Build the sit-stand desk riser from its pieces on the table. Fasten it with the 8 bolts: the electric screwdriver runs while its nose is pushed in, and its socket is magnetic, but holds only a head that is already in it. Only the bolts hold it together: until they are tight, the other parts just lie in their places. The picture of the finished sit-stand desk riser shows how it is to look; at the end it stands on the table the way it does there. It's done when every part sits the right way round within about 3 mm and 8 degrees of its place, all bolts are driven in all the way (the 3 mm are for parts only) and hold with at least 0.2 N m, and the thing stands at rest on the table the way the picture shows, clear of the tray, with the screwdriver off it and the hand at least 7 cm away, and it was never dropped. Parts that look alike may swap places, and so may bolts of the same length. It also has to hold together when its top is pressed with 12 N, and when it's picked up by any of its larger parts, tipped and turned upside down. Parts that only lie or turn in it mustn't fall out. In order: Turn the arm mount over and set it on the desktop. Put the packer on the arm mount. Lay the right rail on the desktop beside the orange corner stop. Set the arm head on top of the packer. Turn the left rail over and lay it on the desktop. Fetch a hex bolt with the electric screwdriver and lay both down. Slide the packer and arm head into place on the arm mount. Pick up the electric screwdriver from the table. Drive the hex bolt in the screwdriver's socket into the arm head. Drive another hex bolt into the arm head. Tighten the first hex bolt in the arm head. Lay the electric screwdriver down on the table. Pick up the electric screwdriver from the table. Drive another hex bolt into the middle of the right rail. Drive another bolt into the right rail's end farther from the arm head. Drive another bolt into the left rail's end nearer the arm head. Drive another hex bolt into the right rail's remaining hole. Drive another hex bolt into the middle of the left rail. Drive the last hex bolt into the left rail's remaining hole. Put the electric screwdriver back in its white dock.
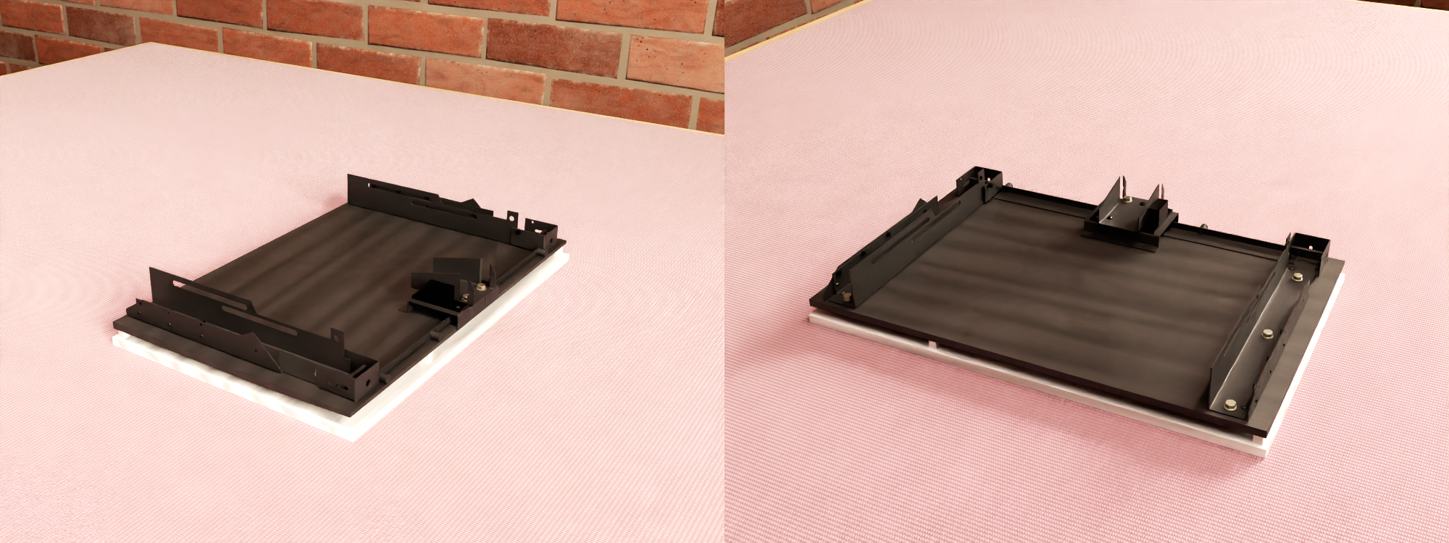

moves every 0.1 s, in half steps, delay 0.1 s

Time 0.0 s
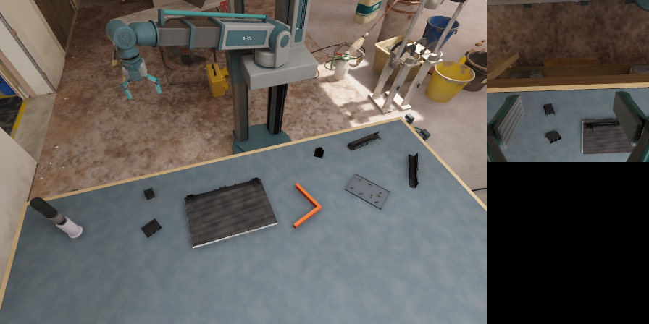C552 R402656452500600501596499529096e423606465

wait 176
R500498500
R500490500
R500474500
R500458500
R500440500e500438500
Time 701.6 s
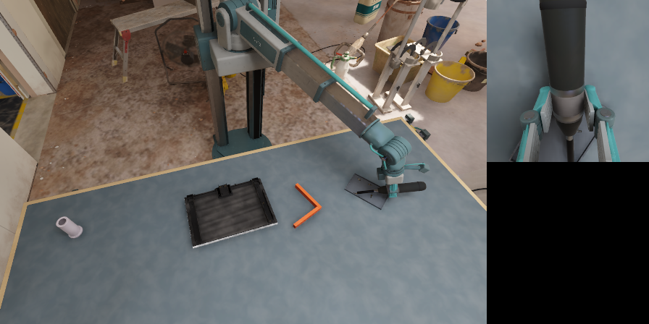C552 R636715383534594496493498400034e600656403

R471500522
R478500517
hold
hold
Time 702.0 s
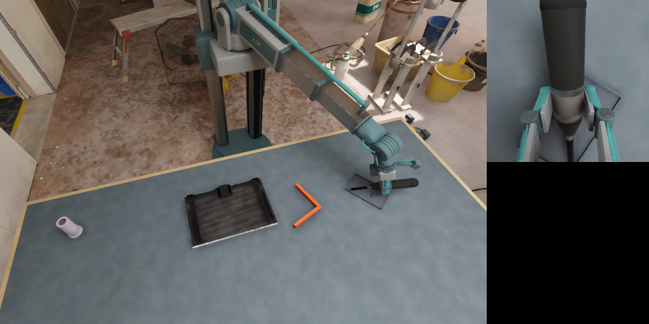C552 R631715387534594496493498400034e595656406

R498498502
hold
hold
hold
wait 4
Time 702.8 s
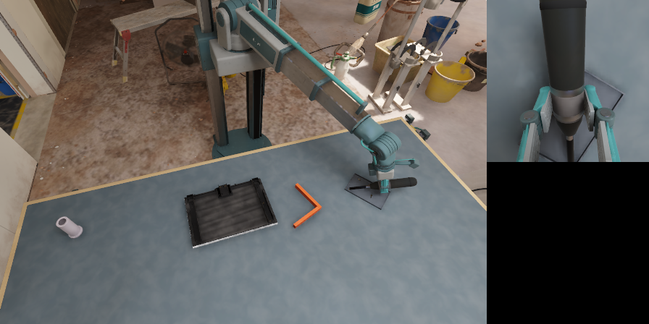C552 R631715388534594496493498400034e594656407

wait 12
R498498500
R495500495502506500500
R492502485502514502500
R490504473503526506500
R488506461503536508500
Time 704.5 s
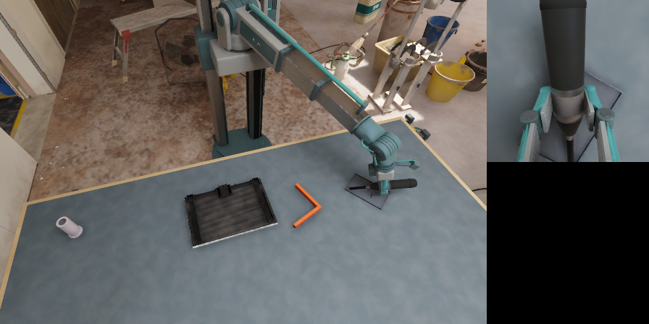C552 R631715386533594495489499401034e594656407

R488508455501544510500
R487508453498546512500
R489508465484542514500
R493506479464534519500
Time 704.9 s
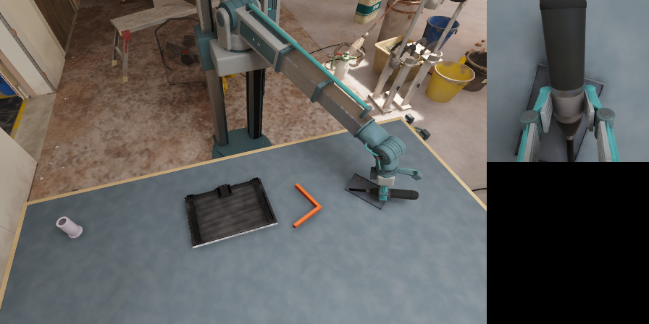C552 R630717379526596489467498406034e597656403

R495502493456522520500
R498498498462514515500
R496498499488504504500
R494498497519494489500
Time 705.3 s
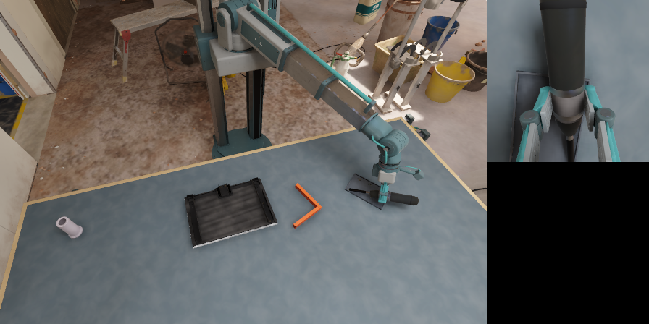C552 R629718376514594468457477413034e602658411

R494500497544486480500
R495500497557482474500
R495500497563480471500
R496498499562478469500
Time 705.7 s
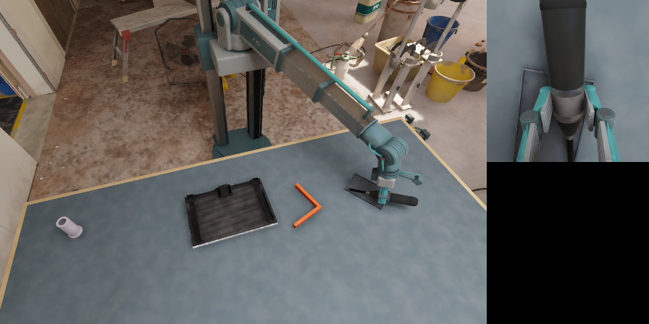C552 R629717376524597490460500408034e599657403

R496498499564478467500
R496498499564478467500
R496498499556482470500
R496498499543486478500
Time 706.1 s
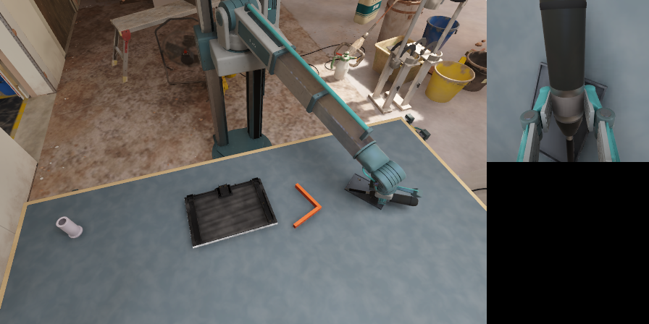C552 R629717376538589526473537411034e593660383

R500496500526490484500
R506494499
R512490496492500499500
R516484496472508504500
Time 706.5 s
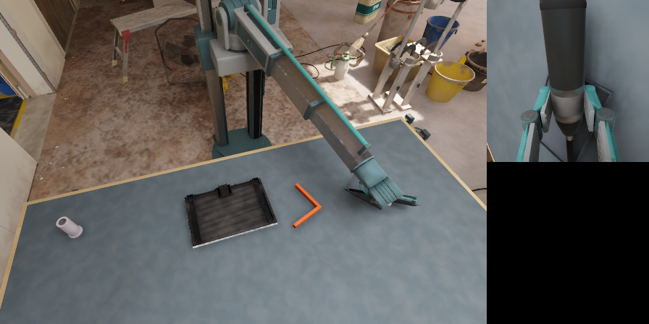C552 R629716376543581541481552417034e590666373

R516480496455514508500
R514476498445518512500
R510476497447516511500
R508480497457514508500
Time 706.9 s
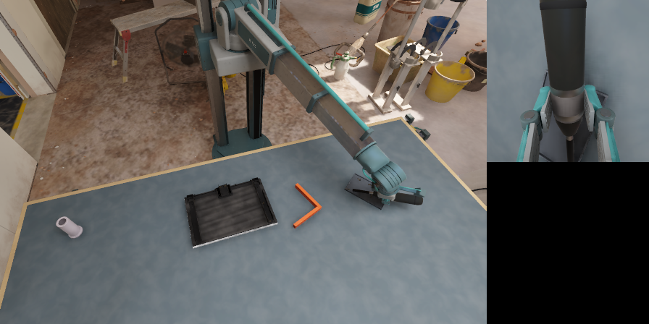C552 R632714376541589519473531409034e592660382

R504486497470508504500
hold
R500496500494502501500
hold
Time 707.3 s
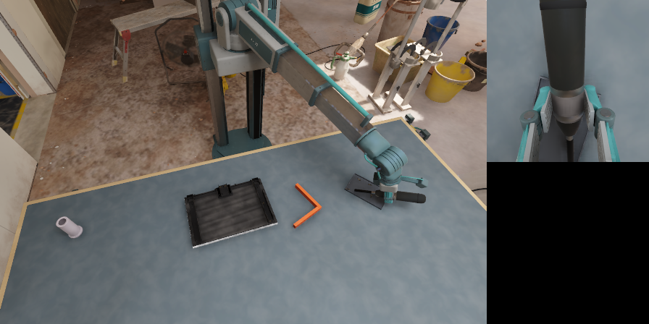C552 R633712375539592502468516407034e594655392

R500498500
hold
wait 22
R498498500494502501500
R496500503488504504500
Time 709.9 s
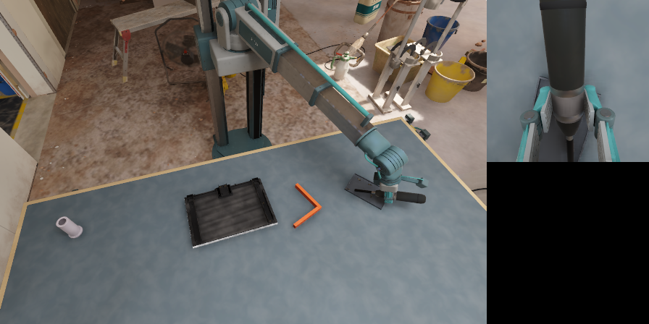C552 R633713375538592502467516407034e594655393

R491502505475510512500
R485504510462514517500
R484504512454516521500
R479504511456516518500
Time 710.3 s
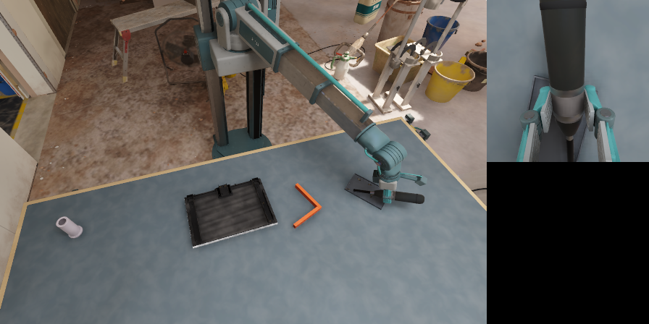C552 R632714375533594491463504407034e595655399

R483502508467512513500
R486502504
R494506501491502509500
R498514498498502516500
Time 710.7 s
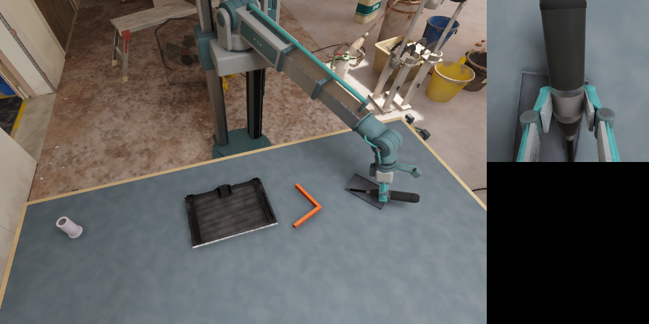C552 R629715377524592470456483412034e597657412

R500518498495502521500
R500512498488504518500
R496506499499500506500
R494502499521492491500
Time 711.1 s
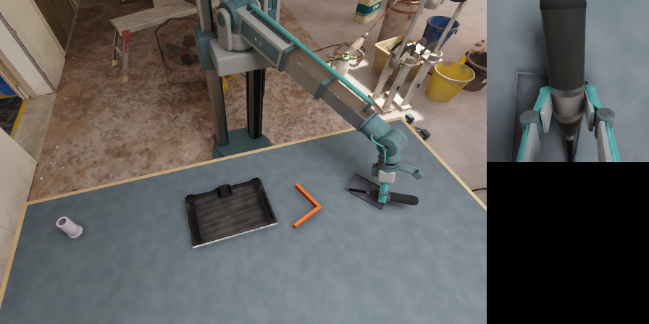C552 R629718376514594467456476413034e603658412

R495500497544484480500
R497500496557480472500
R497498496562478469500
R498498498564476467500
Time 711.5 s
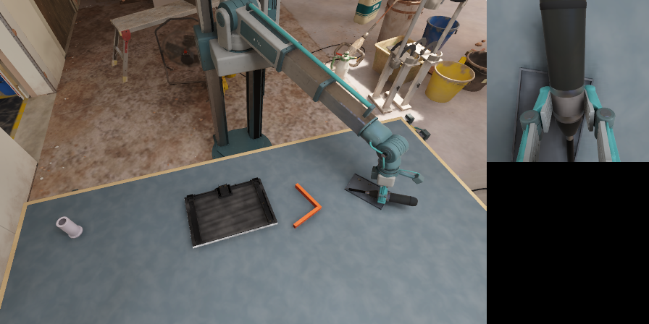C552 R629718376521597485459495409034e599657403

R498498498564476467500
R498498498564478467500
R498498498554480470500
R498496500543484476500
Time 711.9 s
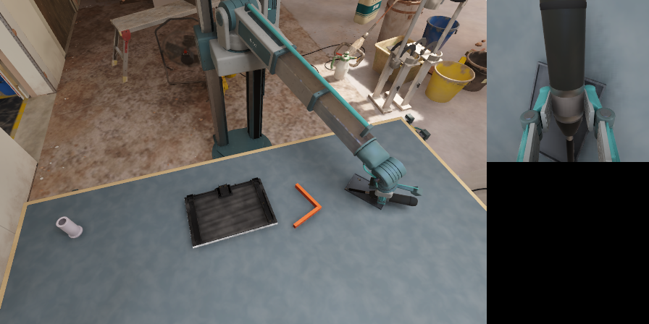C552 R629717377536591522471533410034e593660383

R504494497
R509492495
R515488492492500497500
R515484492472508504500
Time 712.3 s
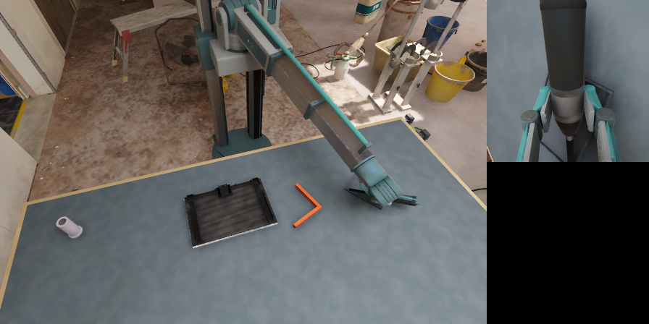C552 R629716376542581540480551416034e590665373

R516480496455514508500
R512478496445518512500
R512478498447516511500
R510482499457514508500
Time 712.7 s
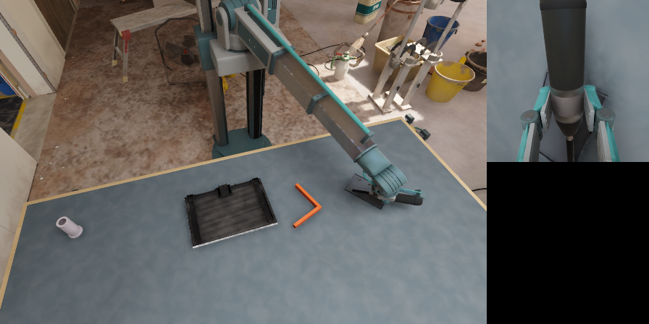C552 R632714375541589522474534410034e593660382

R506488499472508504500
hold
hold
hold
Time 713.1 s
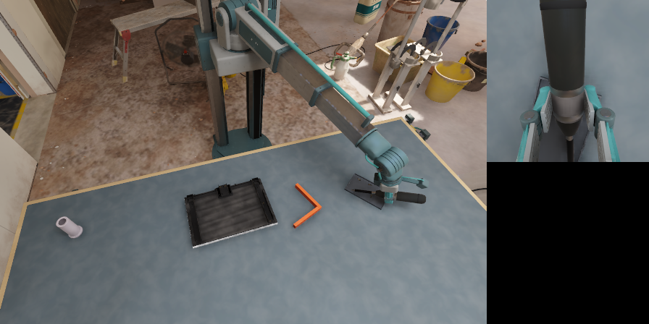C552 R633713375538592503468516407034e595656392

hold
hold
hold
hold
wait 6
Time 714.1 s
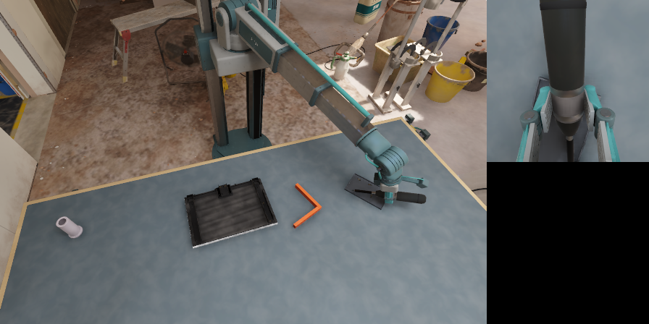C552 R633713375538592502468515407034e595656392

hold
hold
hold
hold
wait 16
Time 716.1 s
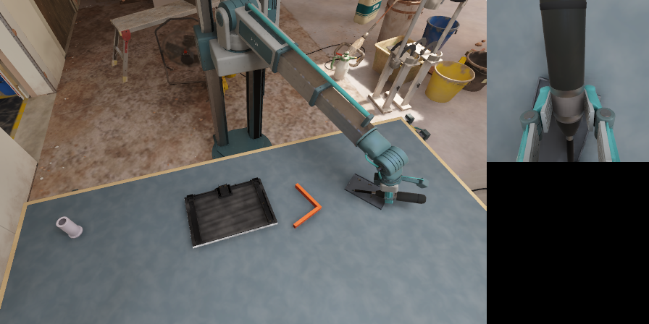C552 R633713375538592502468515407034e595656392

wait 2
R502488500
R506466497
R499444496498502498500
R473434492494506497500
R438434493489510491500
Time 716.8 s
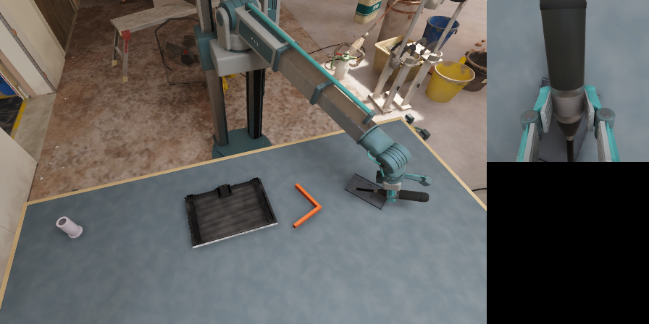C552 R633708374538592502468515407034e595653392

R406444493484512488500
R388450496482514486500
R379454499482514486500
R373454502480514487500
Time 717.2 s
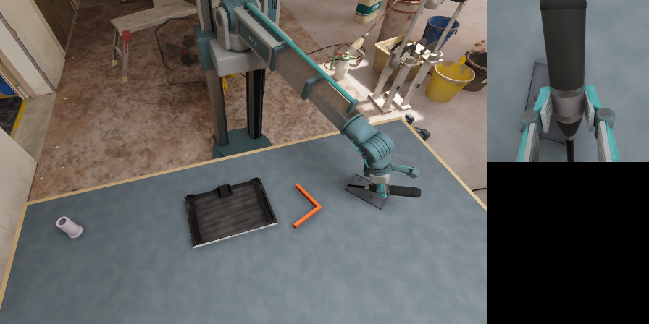C552 R617698373544589490461509408034e577644399

R373450500480514487500
R372450498480516485500
R374454495482516484500
R374460495482516484500
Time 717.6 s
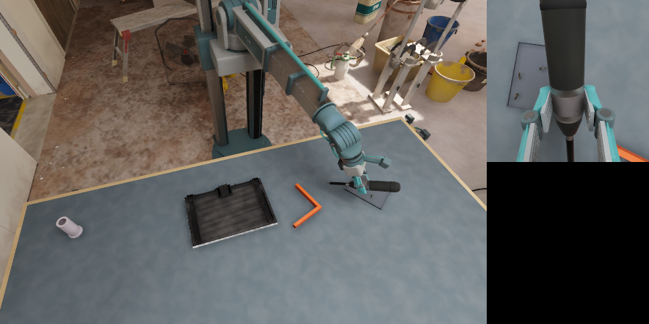C552 R600692373549585479455503411034e561641405

R373460500482514484500
R371460502480514485500
R374458506480514485500
R376458505480514485500
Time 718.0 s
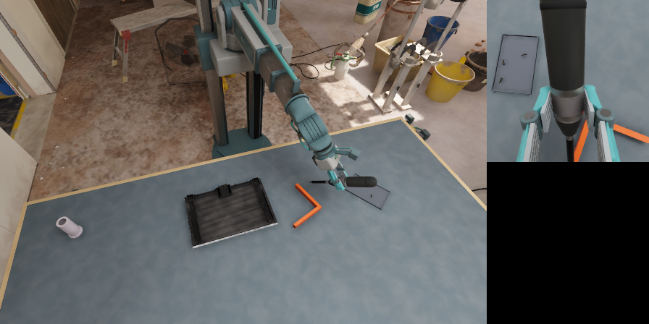C552 R580685372554577466449498414034e540639413

R377458503482514484500
R375458501482514484500
R373460500482514484500
R371464500482516484500
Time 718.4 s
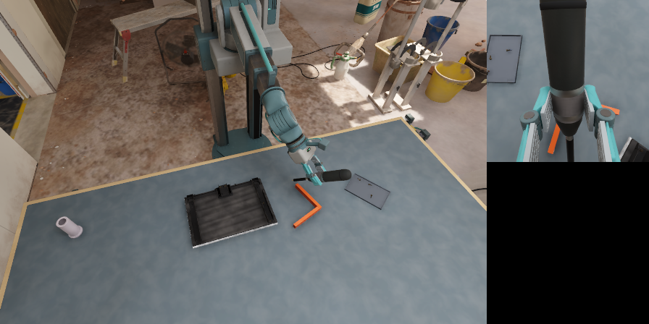C552 R560679372557569455442495419034e522637421

R371470500481516482500
R373476500481514482500
R372484498479514483500
R372490498479514483500
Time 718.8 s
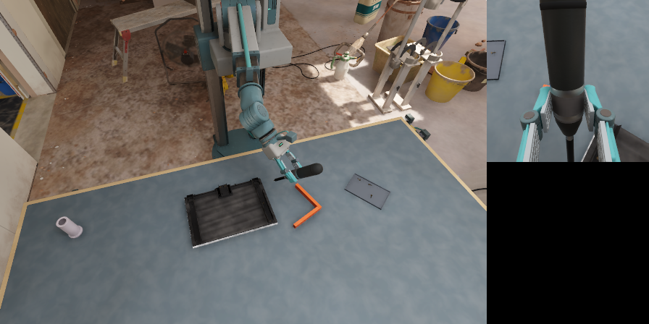C552 R540674372559558444435493424034e504638427

R370496498479514483500
R368498498481514482500
R367498499481514482500
R365498501481514482500
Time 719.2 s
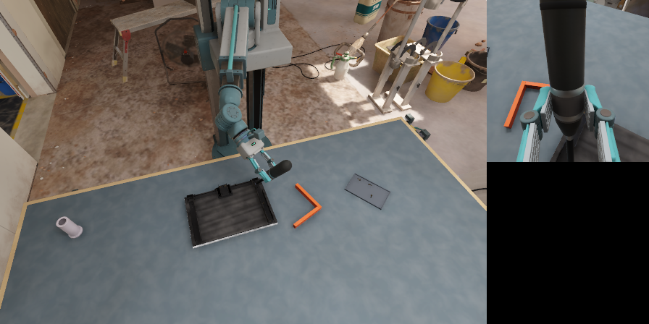C552 R520673372560546434429491430034e487642433

R363498501481514480500
R363500501481512480500
R365506499481512480500
R366508497481512480500
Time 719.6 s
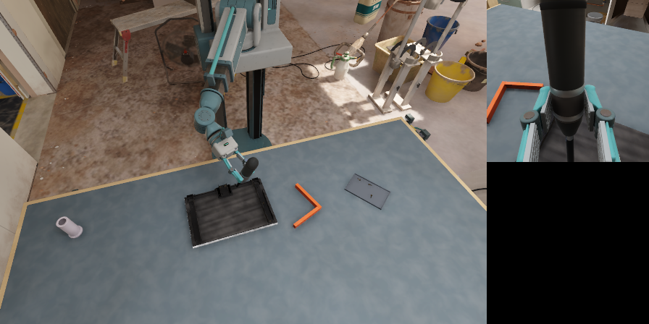C552 R498673372559532426424492436034e470648437

R364510495479512481500
R364508495479512481500
R366508497481512482500
R367508501481512480500
